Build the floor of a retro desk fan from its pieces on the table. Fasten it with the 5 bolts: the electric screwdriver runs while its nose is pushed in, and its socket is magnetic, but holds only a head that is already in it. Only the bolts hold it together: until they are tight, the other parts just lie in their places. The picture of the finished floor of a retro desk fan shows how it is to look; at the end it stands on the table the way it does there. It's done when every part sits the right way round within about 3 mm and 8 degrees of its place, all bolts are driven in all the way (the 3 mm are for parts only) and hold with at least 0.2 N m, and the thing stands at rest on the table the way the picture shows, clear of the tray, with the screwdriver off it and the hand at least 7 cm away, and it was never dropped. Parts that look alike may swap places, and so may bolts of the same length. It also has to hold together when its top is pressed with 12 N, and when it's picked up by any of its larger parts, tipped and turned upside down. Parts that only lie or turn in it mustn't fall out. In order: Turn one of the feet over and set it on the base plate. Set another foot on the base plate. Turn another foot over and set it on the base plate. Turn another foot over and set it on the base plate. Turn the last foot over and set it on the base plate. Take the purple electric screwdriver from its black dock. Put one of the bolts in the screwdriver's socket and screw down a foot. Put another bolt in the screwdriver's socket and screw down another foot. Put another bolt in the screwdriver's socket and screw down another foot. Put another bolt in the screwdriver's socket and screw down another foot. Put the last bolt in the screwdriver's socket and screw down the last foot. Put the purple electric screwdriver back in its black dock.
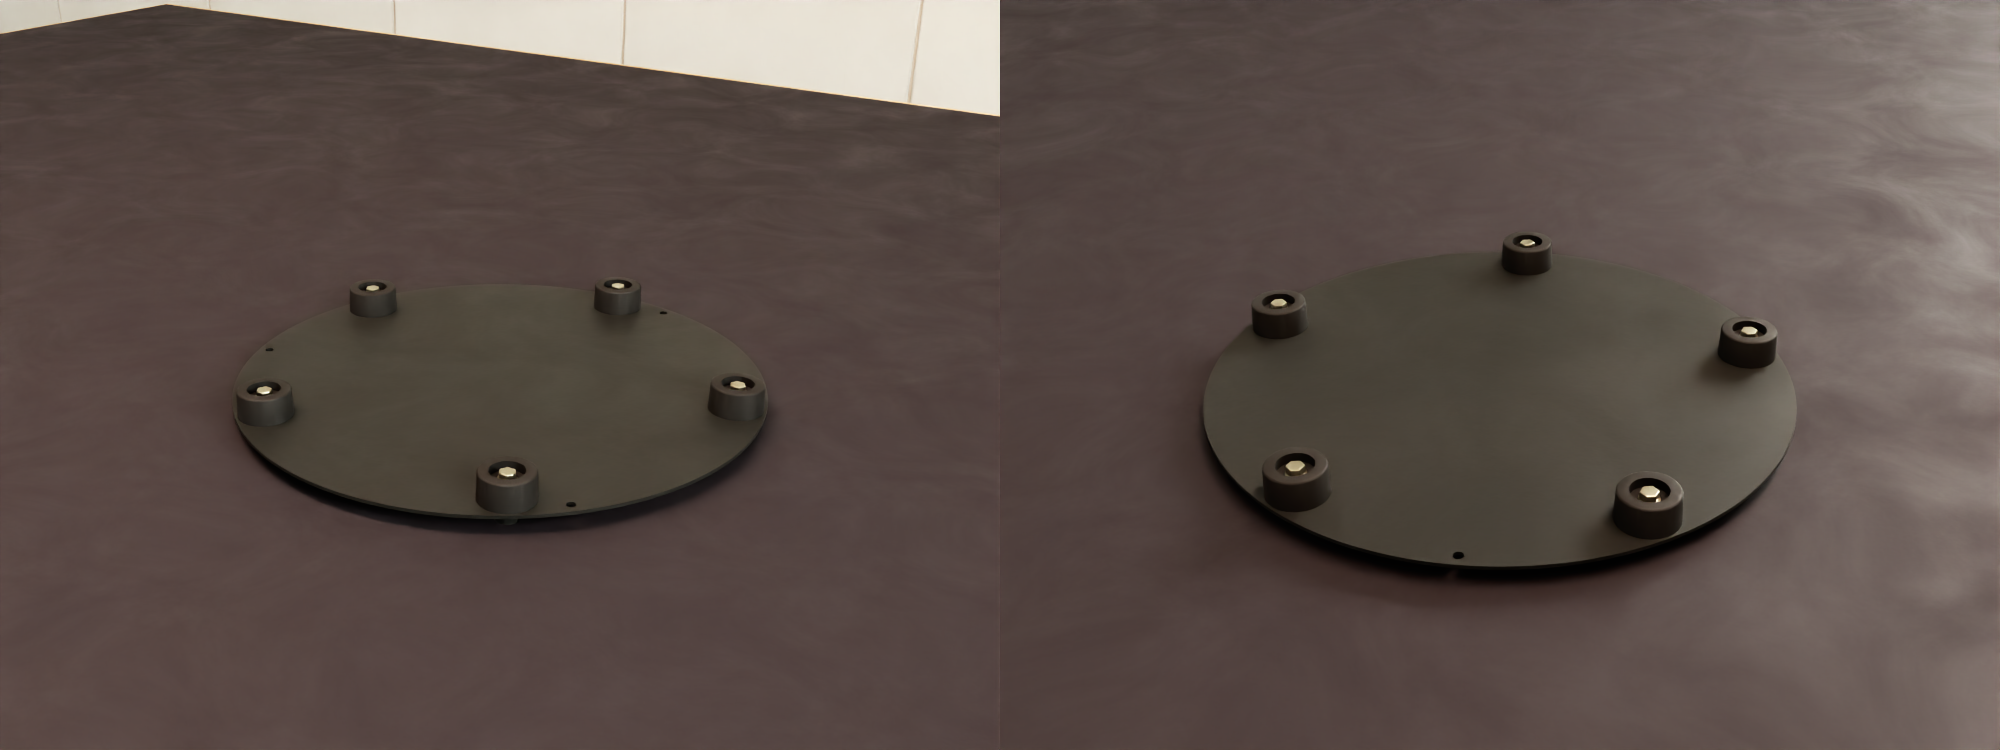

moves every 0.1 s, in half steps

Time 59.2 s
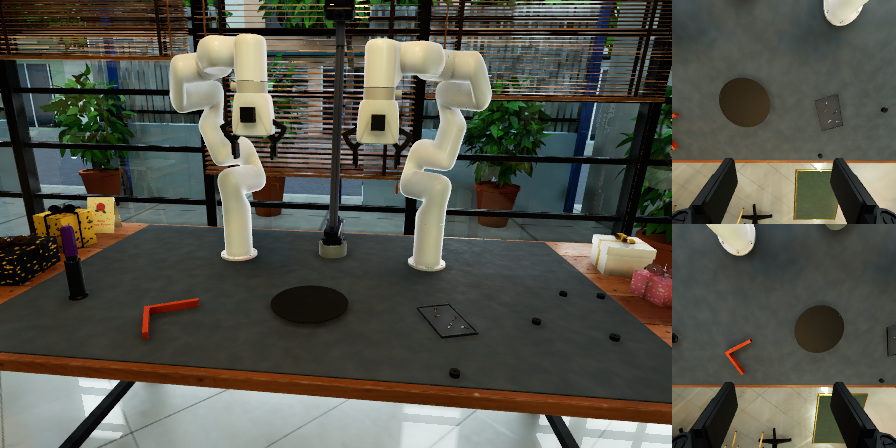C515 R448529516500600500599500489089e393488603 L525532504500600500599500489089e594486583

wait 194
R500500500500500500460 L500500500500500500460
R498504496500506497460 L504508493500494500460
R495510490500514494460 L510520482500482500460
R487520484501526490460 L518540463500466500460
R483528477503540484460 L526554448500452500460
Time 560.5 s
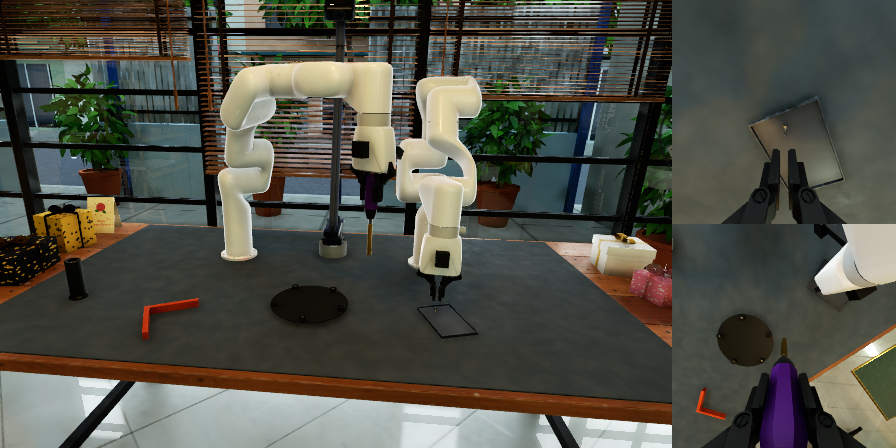C515 R521546488500600500571500429029e443499557 L567612489499600496598500481008e578484571

L500530506
L500520500500498500500e493502481
L501510498
hold
hold
hold
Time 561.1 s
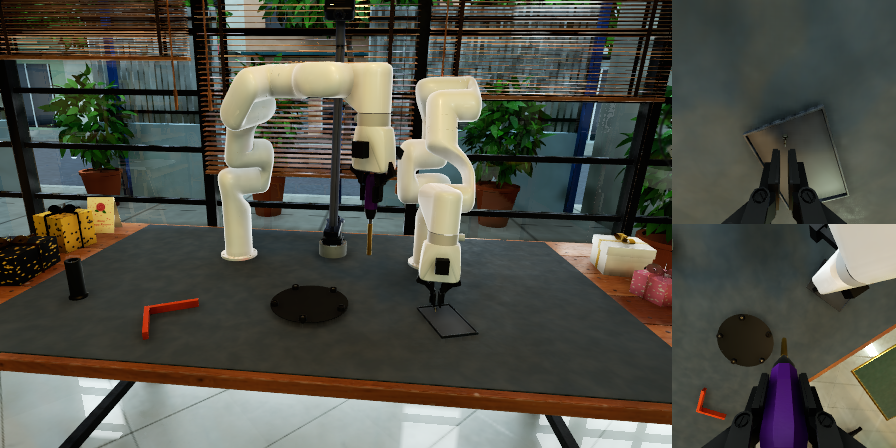C515 R521546488500600500571500429029e443499557 L567616490499600496598500483008e577484567

hold
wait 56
Le490500499
hold
Le483502501
Le476502503
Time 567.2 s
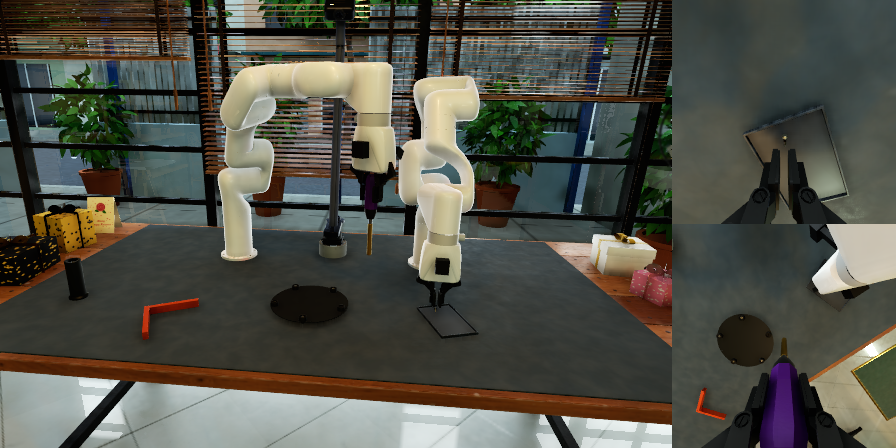C515 R521546488500600500571500429029e443499557 L567616490499600496598501483008e575485567

L500500500e473502503
Le469504505
Le461506506
Le451508508
Le441512510
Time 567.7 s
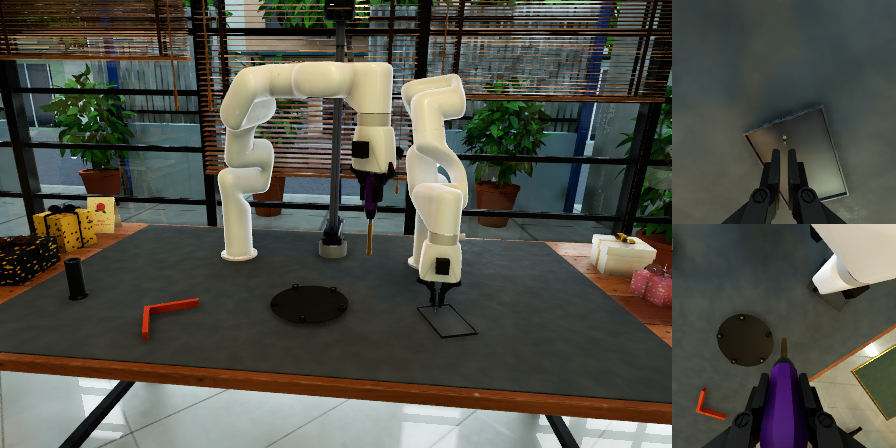C515 R521546488500600500571500429029e443499557 L567616490499600496598501483008e565486569

L500500500e430518514
Le423526516
Le416532518
L498502499e434530512
L500506500
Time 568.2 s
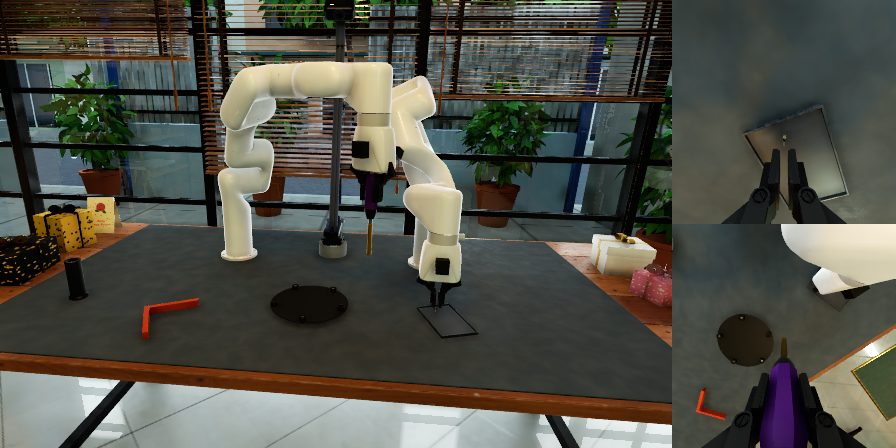C515 R521546487500600500571500429029e443499557 L567616490499600496598500482008e546493572

L500510500500502500500
L500510500
L500510500
L500510500
L498510499
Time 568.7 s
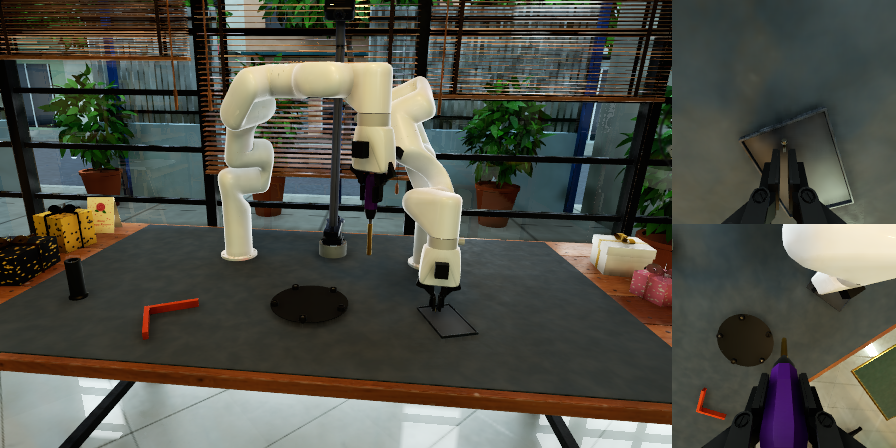C515 R521546488500600500571500429029e443499557 L567619490499600496598500481008e546493569

L500510500
L501508498
L500508500
L498506499
L500504500
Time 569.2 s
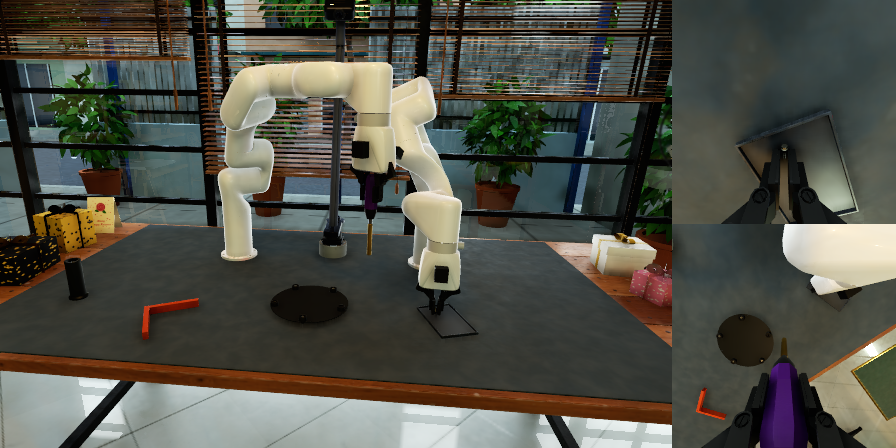C515 R521546488500600500571500429029e443499557 L567621489499600496598500482008e546493567

L500504500
L500500500
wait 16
L500500500500500500492
hold
hold
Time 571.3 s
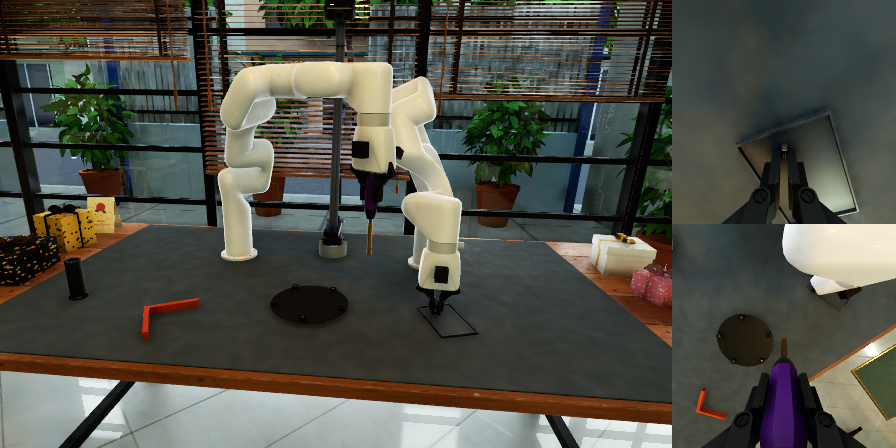C515 R521546488500600500571500429029e443499557 L567621489499600496598500482005e546493567

hold
hold
hold
hold
hold
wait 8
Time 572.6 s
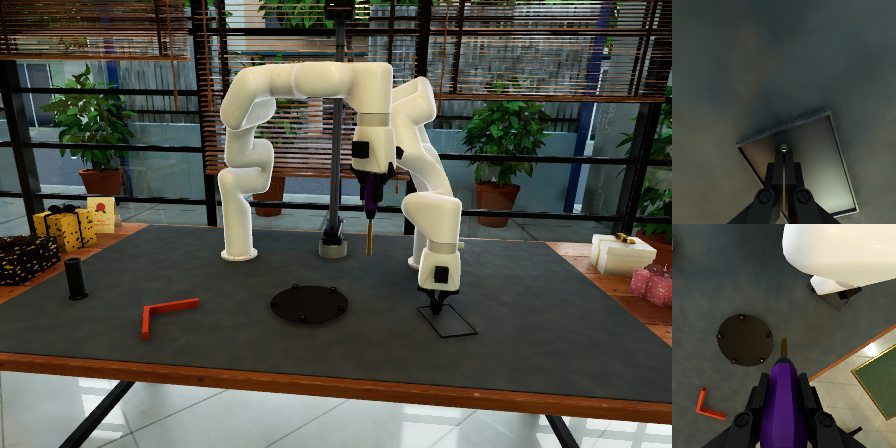C515 R521546488500600500571500429029e443499557 L567621489499600496598500482002e546493567

hold
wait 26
L500486500501502498500
L498468499500504500500
L494462498500522500500
L491470498501544498500
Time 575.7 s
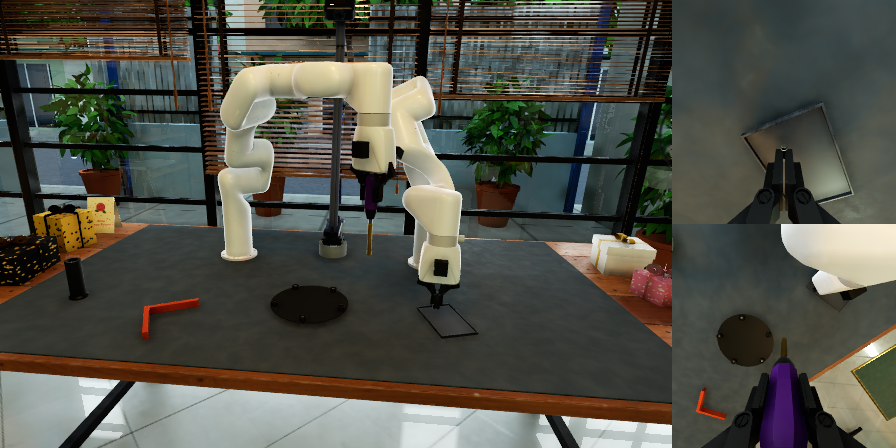C515 R521546488500600500571500429029e443499557 L567616489499600496597500474002e547492572

L487478497500560500500
L485484495502564501500
L484488497502566501500
L484488497499568502500
L484490500496566505500
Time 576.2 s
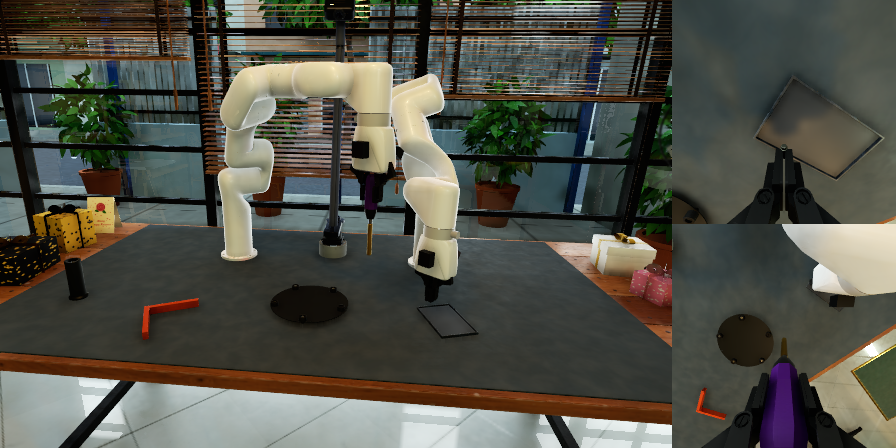C515 R521546488500600500571500429029e443499557 L563612488497600498570500428002e554489574

L484490497496566507500
L484492497496564507500
L484492497495566509500
L483492498495566509500
L484492497495564509500
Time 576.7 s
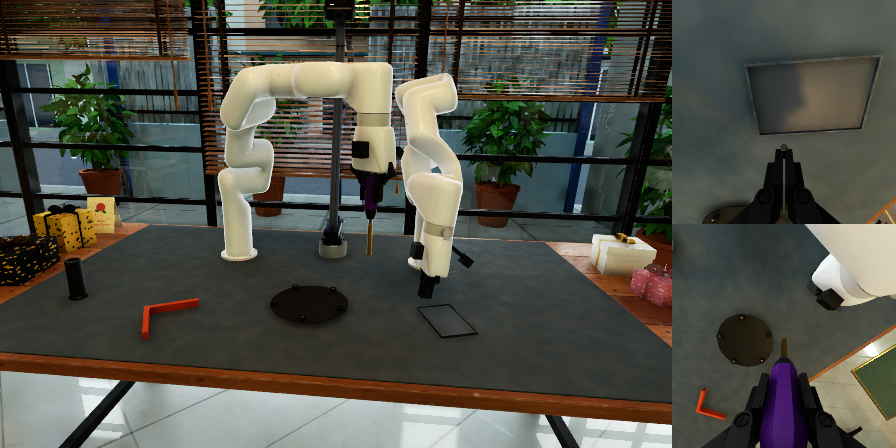C515 R521546488500600500571500429029e443499557 L558609488488599498507498400002e563486573

L484492497494564510500
L484492497495564512500
L484492494494564513500
L484492497492564512500
L484492497488564514500
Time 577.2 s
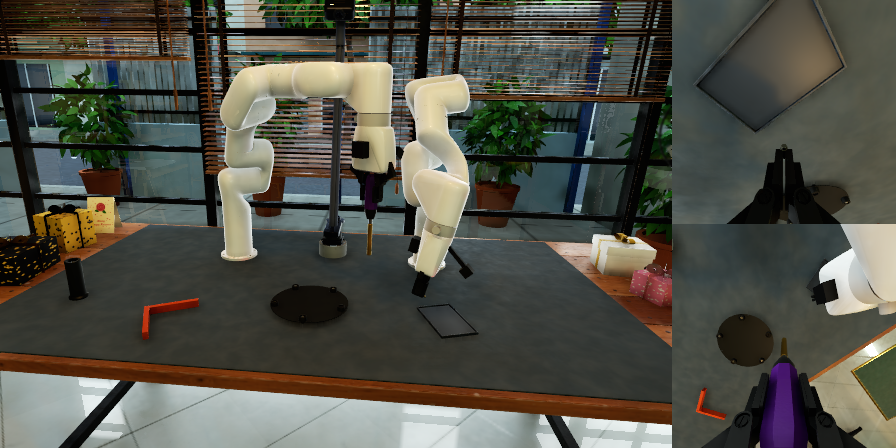C515 R521546488500600500571500429029e443499557 L554607487477597502450490414002e570485570

L483490496487562515500
L486492498486560517500
L486490498484560518500
L484490497483560520500
L484490497483558520500
